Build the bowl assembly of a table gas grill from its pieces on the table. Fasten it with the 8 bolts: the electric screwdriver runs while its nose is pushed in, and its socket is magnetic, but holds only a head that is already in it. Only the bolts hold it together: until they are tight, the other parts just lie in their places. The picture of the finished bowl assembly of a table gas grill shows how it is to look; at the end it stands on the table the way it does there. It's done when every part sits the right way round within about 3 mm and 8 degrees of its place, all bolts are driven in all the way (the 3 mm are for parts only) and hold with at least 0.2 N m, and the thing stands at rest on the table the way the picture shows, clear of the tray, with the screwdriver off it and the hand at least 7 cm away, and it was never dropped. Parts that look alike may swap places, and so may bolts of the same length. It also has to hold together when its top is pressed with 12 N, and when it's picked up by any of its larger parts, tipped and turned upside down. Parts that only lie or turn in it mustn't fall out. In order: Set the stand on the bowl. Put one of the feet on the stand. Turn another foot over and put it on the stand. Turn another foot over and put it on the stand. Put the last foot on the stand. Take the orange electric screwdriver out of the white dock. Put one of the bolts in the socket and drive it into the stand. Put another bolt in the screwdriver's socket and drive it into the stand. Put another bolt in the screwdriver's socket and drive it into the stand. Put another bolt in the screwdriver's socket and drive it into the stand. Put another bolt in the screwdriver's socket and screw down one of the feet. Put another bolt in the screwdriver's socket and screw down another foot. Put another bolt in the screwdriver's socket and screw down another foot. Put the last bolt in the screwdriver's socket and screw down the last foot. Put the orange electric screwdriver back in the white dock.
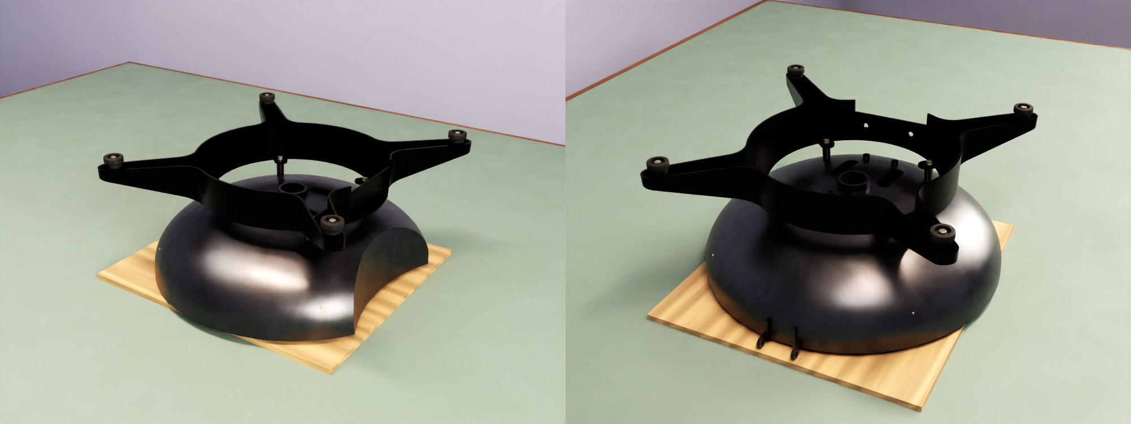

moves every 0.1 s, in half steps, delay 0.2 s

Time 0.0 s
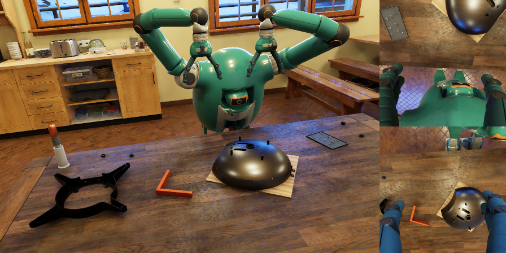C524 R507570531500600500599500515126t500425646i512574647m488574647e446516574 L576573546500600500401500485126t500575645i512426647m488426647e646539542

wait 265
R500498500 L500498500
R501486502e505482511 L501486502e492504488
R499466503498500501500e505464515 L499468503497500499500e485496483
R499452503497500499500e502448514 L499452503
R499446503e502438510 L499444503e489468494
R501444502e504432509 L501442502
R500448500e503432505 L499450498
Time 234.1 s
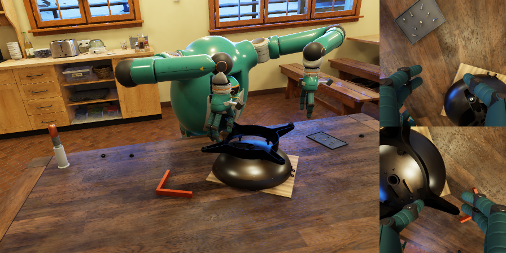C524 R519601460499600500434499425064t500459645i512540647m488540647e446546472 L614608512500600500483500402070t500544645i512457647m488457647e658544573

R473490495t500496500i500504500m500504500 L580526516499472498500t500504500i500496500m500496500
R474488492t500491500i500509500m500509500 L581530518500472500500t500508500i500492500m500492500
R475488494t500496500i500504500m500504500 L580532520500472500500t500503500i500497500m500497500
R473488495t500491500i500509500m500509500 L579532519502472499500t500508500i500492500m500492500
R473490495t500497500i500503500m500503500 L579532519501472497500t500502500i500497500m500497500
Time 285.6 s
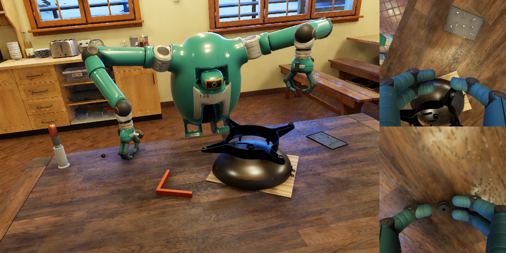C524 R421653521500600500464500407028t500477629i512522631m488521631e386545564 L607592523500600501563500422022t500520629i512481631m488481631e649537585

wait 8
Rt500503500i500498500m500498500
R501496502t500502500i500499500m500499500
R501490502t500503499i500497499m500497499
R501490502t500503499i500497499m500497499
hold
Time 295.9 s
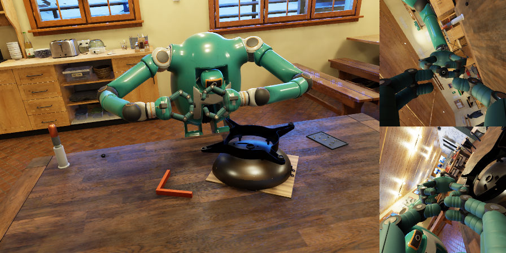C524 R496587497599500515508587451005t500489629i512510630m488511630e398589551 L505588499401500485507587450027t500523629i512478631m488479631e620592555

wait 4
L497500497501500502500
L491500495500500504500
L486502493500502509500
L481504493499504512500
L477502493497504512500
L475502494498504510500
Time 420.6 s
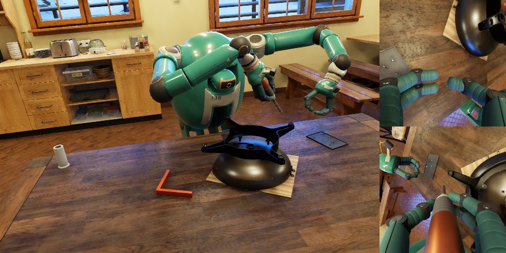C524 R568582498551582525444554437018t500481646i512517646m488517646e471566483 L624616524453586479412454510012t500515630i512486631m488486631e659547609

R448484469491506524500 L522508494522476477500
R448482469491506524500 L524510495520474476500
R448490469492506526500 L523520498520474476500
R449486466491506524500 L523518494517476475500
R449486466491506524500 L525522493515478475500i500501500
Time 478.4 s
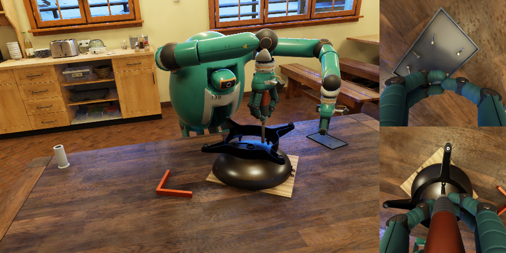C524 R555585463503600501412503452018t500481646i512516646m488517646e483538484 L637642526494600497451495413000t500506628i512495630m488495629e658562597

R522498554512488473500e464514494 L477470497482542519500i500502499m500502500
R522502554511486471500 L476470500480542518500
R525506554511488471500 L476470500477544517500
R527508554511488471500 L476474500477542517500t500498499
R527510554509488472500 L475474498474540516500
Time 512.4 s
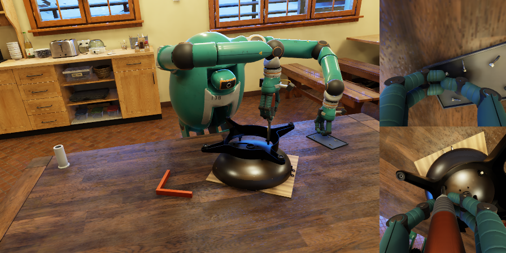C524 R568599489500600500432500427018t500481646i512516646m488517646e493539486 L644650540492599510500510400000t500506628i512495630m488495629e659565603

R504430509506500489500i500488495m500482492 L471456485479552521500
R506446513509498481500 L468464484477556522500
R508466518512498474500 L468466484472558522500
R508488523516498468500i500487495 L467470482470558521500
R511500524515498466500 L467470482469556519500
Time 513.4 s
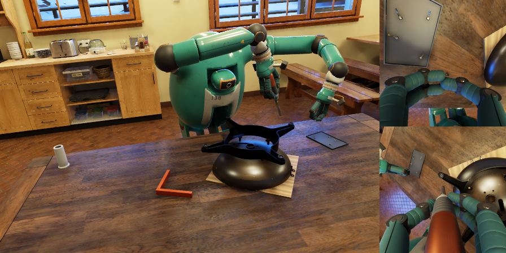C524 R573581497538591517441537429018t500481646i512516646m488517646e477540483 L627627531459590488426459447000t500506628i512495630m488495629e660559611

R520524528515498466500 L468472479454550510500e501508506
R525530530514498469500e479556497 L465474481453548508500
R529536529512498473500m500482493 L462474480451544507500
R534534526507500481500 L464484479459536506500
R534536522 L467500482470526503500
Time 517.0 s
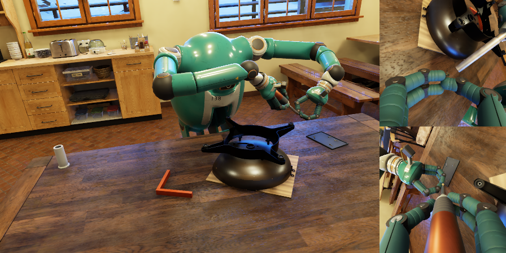C524 R588596510568566532463569437018t500481646i512516646m488517646e474563482 L610619521434569471425445537000t500506628i512496630m488495629e659568612

R507504501499502498500
R505502502
hold
hold
hold
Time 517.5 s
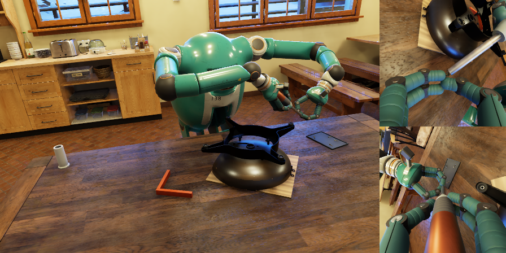C524 R590597511569565531463569437018t500481646i512516646m488517646e476564482 L610619521434569471425445537000t500506628i512496630m488495629e659568612

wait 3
R501500502
R501502502495494498500
R502504504481482491500
R501504502464466484500
R501502502444448475500
R500500500431436470500e501502502
R499500503428430467500
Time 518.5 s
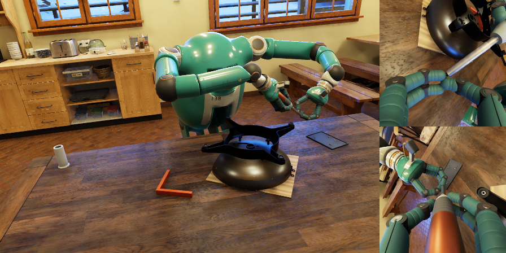C524 R590598511569565531477561424018t500481646i512516646m488517646e476566482 L610619521434569471425445537000t500506628i512496630m488495629e659568612

R498500501425428466500
R498504501428432467500
R499502503430434468500e500504500
R501500502433436469500
R500498500442444474500
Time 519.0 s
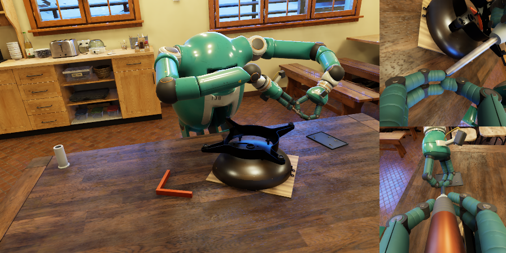C524 R590598511569565531543498410018t500481646i512516646m488517646e476568483 L610619521434569471425445537000t500506628i512495630m488495629e659568612

R498498501467468486500
R498496501
R495492498
R494490496
hold
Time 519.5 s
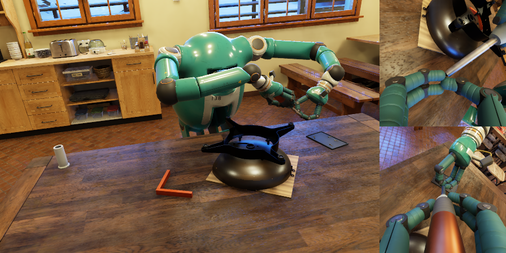C524 R590598512569565532568457441018t500481646i512516646m488517646e476568483 L610619521434569471425445537000t500506628i512495630m488495629e659568612

hold
R500498500499500498500
hold
R497498499500500500500
hold
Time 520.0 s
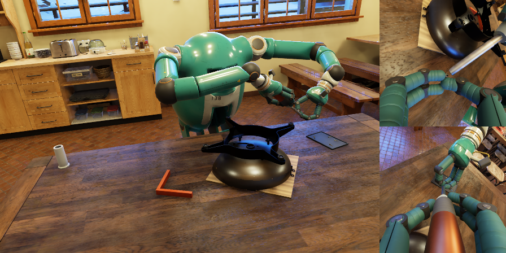C524 R589597511569565532568457441018t500481646i512516646m488517646e475568483 L610619521434569471425445537000t500506628i512495630m488495629e659568612

R500500500
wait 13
R503500501
R505504502
R505506502509510505500
R503504501526524512500
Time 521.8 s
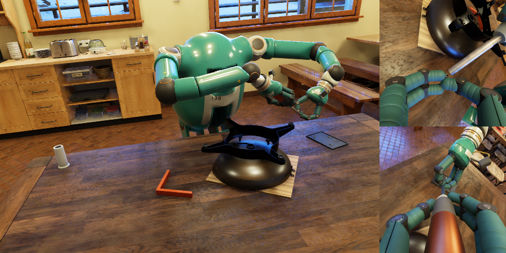C524 R590597511569565532568457441018t500481646i512516646m488517646e475568483 L610619521434569471425445537000t500506628i512495630m488495629e659568612

R503502501545542521500e502492499
R503500501561560527500
R501500502570568532500 Lt500498499
R500500500575570534500 Li500502499m500502500
R502500499574570532500e500492500 Li500501499m500501500
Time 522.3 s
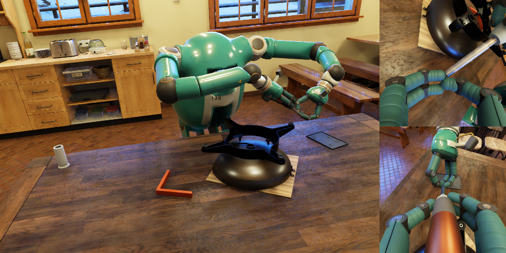C524 R591598511569565531544495411018t500481646i512516646m488517646e476567483 L610619521434569471425445537000t500506628i512495630m488495629e659568612

R502500499572568533500
R502502499570566532500 Li500502499m500501499
R502502499567564531500
R500498500548546522500
R497496499522520510500
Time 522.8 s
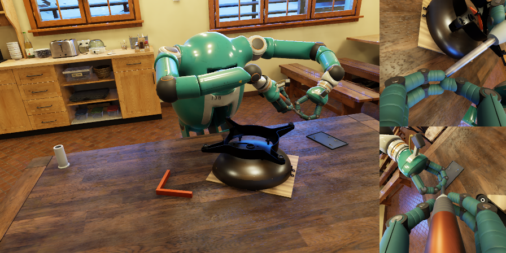C524 R591599511569565531478560423018t500481646i512516646m488517646e476566483 L610619521434569471425445537000t500505628i512495630m488495630e659568612

R495494498
R493490499
R493490499
hold
Lm500502500
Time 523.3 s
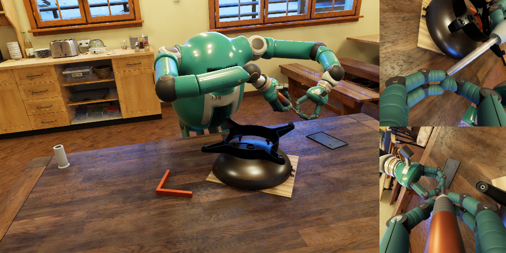C524 R590598511569565531463569437018t500481646i512516646m488517646e476566483 L609619521434569471425445537000t500505628i512496630m488495629e659568612

Li500502499m500502499
Lt500497498m500503499
Li500503499
Lt500496498
hold
hold
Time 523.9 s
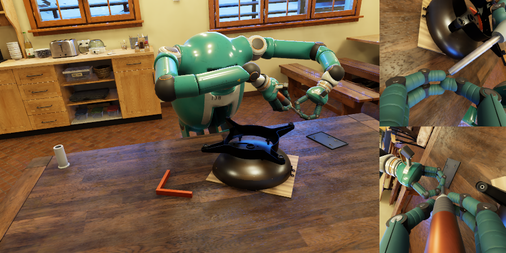C524 R590597511569565531464569437018t500481646i512516646m488517646e475565483 L609619521434569471425445537000t500505628i512496630m488496629e659568612

hold
hold
hold
Lm500503499
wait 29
Lt500497498m500501499
Lt500501499i500499499m500498499
Lt500506500i500494500m500493500
Lt500508501i500491501m500491501
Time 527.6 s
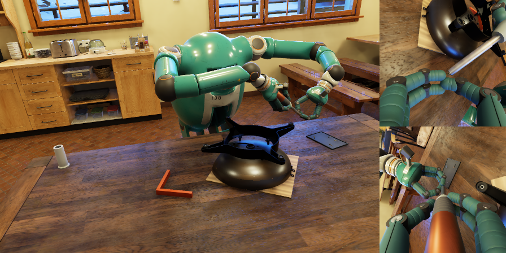C524 R590597511569565531463569437018t500481646i512516646m488517646e475565483 L610619521434569471425445537000t500505629i512496630m488497630e659568612

Lt500508501
Lt500504501m500496501
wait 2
R499498498 Lt500502500i500498500m500498500
hold
R497494497 L505498502
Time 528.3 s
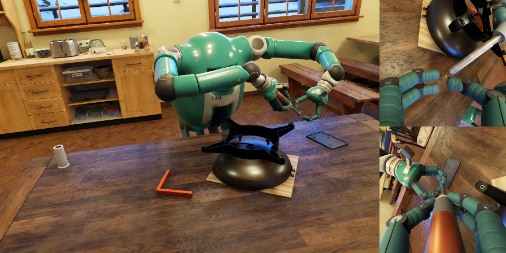C524 R590597511569565531464569437018t500481646i512516646m488517646e475565483 L610619521434569471425445537009t500514630i512487631m488488631e659568612

R489488496 L519488507
R481478493e483480497 L530482513507494501500
R473468490499500503500 L532482512524478504500
R466462487496500506500 L532486507538460507500
R464464488492498512500 L527494501548448509500
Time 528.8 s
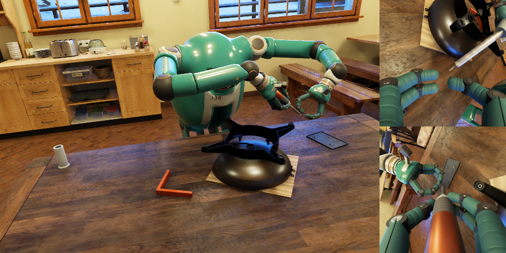C524 R588595510569565531464569437018t500481646i512516646m488517646e473563482 L613617522434570471425444535013t500516629i512486631m488486631e659566613

R464468493490498516500 L521498497554440508500t500499500
R464472493490498518500 L515502495554436508500
R464476493491498519500 L515502493553434509500
R465478492489496518500 L515504493550434508500
R466480494489496518500 L512504492550432508500i500501500
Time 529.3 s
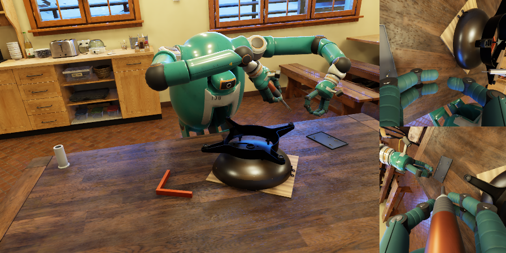C524 R578586507561574527457560433018t500481646i512516646m488517646e468553482 L620615523443577474428437470012t500515629i512486631m488486631e660559612

R467482495489498518500 L512504492547430507500
R468486497489498518500 L514504491546430505500
R468486497490496518500 L512504492545430506500
R467486495491496519500 L512504492542426505500e498484481
R466488494490496520500 L512504492541424503500
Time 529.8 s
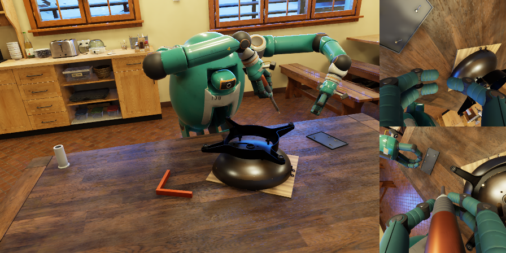C524 R568582505547586520450545426018t500481646i512516646m488517646e468544482 L624617521453585478471461412012t500515629i512486631m488486631e659556608

R467488495489496518500 L512504492538426502500m500501500
R468490497490498518500 L511508491537424503500
R471488498491498519500 L511508491534422502500
R471488498491496519500 L511508491531422501500
R471490498491496519500 L514508491529422502500t500499500i500501500
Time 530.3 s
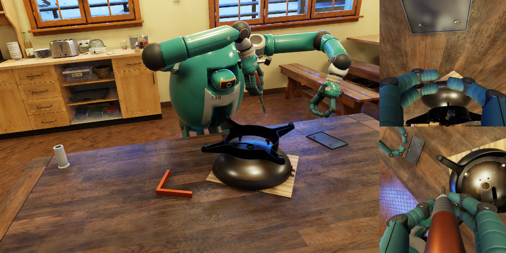C524 R559579504531594513446529421018t500481646i512516646m488517646e468537484 L627618519464592482538497408011t500515629i512486631m488486631e659553603

R472492496490496518500 L515510493529422500500
R472496496490496520500 L514514491526420499500
R472500496491496519500 L516516491523420498500e497494479
R471506494492498517500e502486504 L518520492521422497500
R469518495491498515500 L520526491519424498500
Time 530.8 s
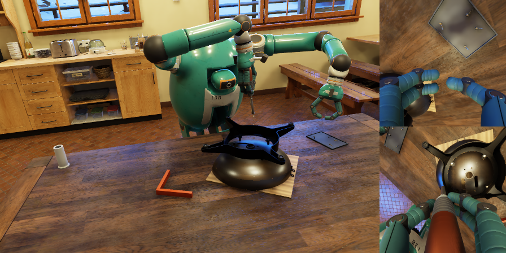C524 R550577503513599506445512417018t500481646i512516646m488517646e470531485 L631621516476596486590516459010t500514629i512487631m488487631e658553598

R472528497492498512500 L521536488514434498500m500501500
R477546497497498508500 L525558488510454498500
R483550497500498504500 L530566488505472497500
R490544498 L530564493
R494534501 L523552494
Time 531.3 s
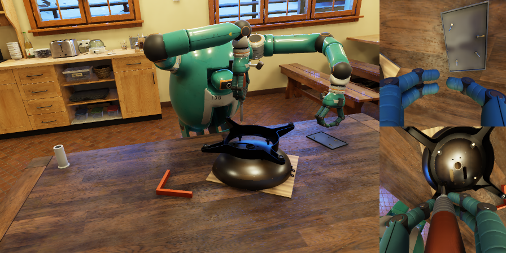C524 R543584501501600500446500416018t500481646i512516646m488517646e469532485 L637631514486598489596516521009t500514629i512487631m488487631e657555592

R494522501 L516536497500500500500
R496512500 L510520498
R498504501
R500500500
hold
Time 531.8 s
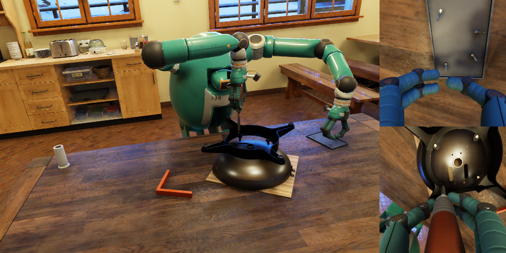C524 R541593501500600500447500415018t500481646i512516646m488517646e468536484 L643643512487599490595516527009t500514629i512487631m488488631e656562589

hold
hold
hold
hold
hold
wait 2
